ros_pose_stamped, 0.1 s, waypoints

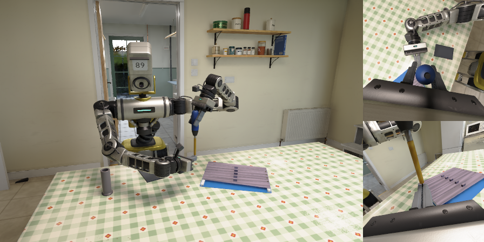R 406 191 122, -56 82 -13, 82 57 1, 2. L 402 192 295, 11 -50 -86, -98 -21 0, 33. Base. Camera 1322 -116 554, -93 25 -25, 26 96 0
right_pose: {position: {x: 0.4060, y: 0.1914, z: 0.1220}, orientation: {x: -0.347, y: -0.667, z: -0.308, w: 0.583}}
right_gripper: {position: 0.0016}
left_pose: {position: {x: 0.4017, y: 0.1916, z: 0.2955}, orientation: {x: 0.751, y: -0.605, z: 0.206, w: 0.164}}
left_gripper: {position: 0.0335}
base: {forward: 0.0000, left: 0.0000, turn_left: 0.000}

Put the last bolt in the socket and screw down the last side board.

right_pose: {position: {x: 0.4063, y: 0.1913, z: 0.1238}, orientation: {x: -0.347, y: -0.666, z: -0.309, w: 0.584}}
right_gripper: {position: 0.0000}
left_pose: {position: {x: 0.4018, y: 0.1918, z: 0.2970}, orientation: {x: 0.732, y: -0.627, z: 0.205, w: 0.172}}
left_gripper: {position: 0.0000}
base: {forward: -0.0001, left: 0.0000, turn_left: 0.000}
